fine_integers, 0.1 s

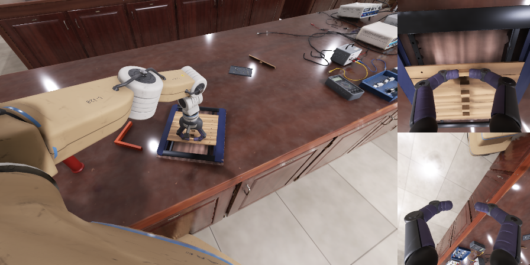R 414 -367 367, 0 0 -100, 17 99 0, 39, tips 0 -28 130, 0 27 131. L 491 286 24, 0 0 -100, -35 94 0, 13, tips 0 15 130, 0 -14 130. Base. Head 28 50. Camera 88 35 648, 56 30 -77, 47 -88 0
41444,-36738,36699,-2639,-31304,-31,3861,0,-2801,13021,0,2720,13066,49074,28641,2426,5524,-30888,-50,1270,0,1536,12959,0,-1394,12991,0,0,0,4892,8739

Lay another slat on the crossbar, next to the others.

41446,-36742,36695,-2641,-31318,-26,3866,0,-2823,13015,0,2720,13059,49160,28637,2361,5528,-30898,-65,0,0,1033,12727,0,-581,12596,-2,2,0,4890,8739
